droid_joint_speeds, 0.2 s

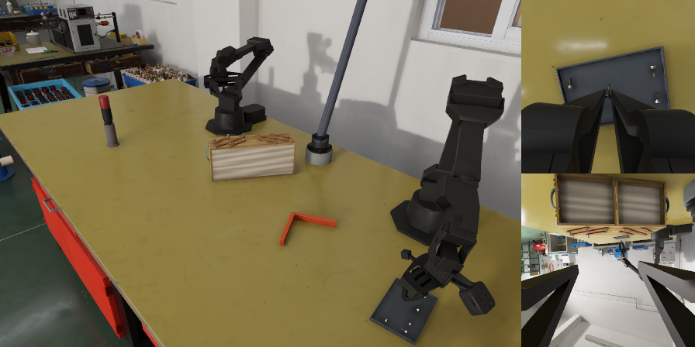R joints 12 -60 158 72 55 -88, 197 -277 222, 35 88 -32, -93 37 -2, 66. L joints -26 12 112 15 61 51, 400 584 45, 4 -24 -97, -99 9 -6, 6. Camera 1002 781 664, -58 -64 -50, -74 67 1

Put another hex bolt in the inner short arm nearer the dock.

[0.00, 0.00, 0.00, 0.00, 0.00, 0.00, 0.00, 0.27, -0.36, 0.37, 0.28, -0.07, -0.76, 1.00]
